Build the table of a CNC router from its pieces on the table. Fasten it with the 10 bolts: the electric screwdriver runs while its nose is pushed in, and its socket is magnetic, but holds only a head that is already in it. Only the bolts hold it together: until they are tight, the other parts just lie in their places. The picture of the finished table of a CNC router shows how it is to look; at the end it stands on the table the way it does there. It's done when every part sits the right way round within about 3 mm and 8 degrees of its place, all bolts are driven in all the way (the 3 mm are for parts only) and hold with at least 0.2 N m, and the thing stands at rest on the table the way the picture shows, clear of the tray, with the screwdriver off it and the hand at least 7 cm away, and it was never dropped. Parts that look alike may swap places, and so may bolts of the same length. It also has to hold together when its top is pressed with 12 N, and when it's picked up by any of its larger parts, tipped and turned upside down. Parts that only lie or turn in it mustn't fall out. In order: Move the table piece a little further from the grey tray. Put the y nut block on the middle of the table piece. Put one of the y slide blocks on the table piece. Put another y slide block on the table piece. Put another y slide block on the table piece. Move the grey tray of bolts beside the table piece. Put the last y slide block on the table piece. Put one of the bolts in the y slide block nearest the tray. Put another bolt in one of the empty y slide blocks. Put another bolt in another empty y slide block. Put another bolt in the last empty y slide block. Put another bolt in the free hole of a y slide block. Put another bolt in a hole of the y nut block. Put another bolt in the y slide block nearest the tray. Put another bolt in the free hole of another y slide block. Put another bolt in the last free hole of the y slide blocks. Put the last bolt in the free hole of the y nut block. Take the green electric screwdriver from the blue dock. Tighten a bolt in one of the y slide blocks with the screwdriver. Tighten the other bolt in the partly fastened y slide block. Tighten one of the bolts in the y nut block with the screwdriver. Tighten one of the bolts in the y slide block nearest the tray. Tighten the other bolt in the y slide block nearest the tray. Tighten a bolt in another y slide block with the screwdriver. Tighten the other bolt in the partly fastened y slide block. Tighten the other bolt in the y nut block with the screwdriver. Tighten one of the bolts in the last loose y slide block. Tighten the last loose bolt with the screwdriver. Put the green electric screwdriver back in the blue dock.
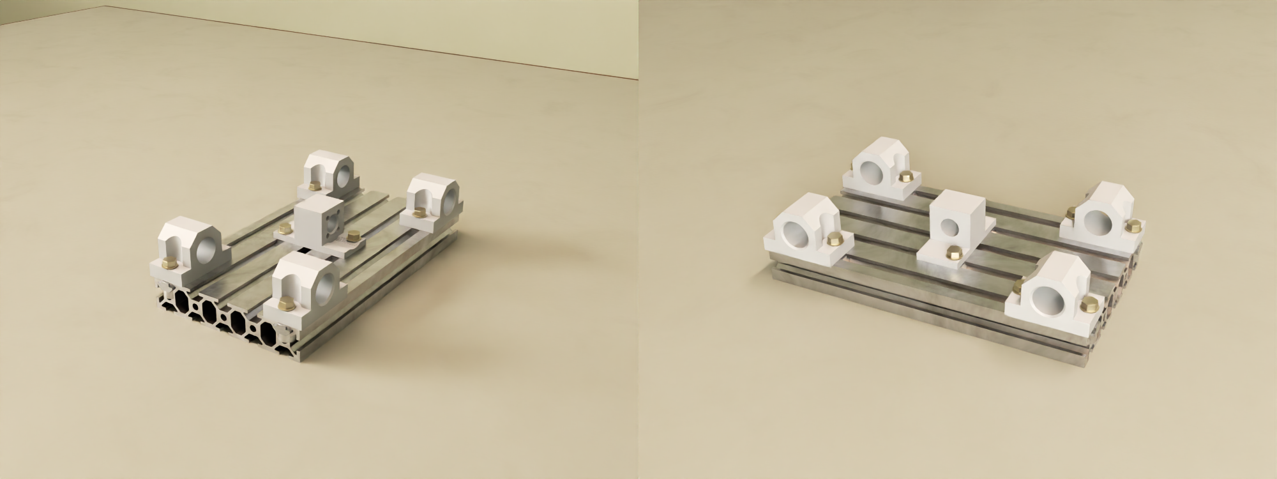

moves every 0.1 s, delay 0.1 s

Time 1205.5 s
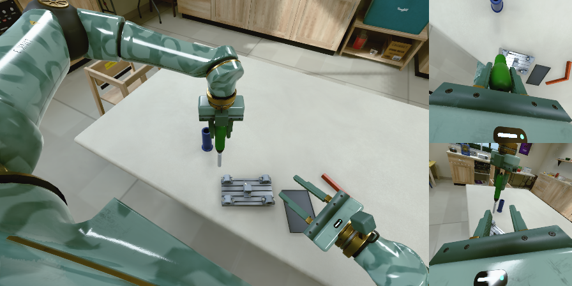C552 R541614305446515583574463556039e614586207 L505619349500600500600500500036e436541340

R498542505486524511500
R498542504485524510500
R498542503485524509500
R499539504484524507500
R500536505483524506500
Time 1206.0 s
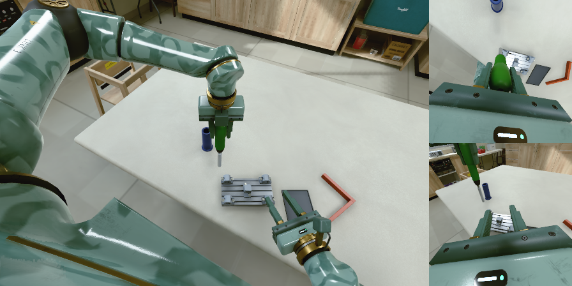C552 R540634308477529593596489527039e603598209 L505619349500600500600500500036e436541340

R500531507487518505500
R500526510492511503500
R500523512496506501500
R500520512498502500500
R499518512
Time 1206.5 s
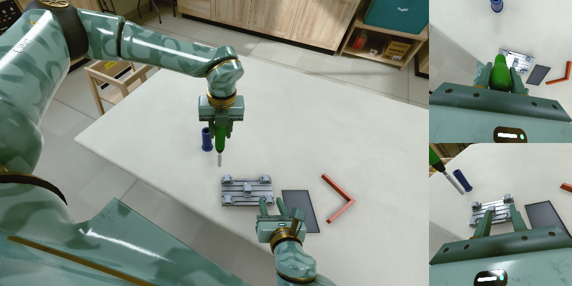C552 R541652314501546589600499499039e588607215 L505619349500600500600500500036e436541340

R498515511
R499510508
R500504503
hold
hold
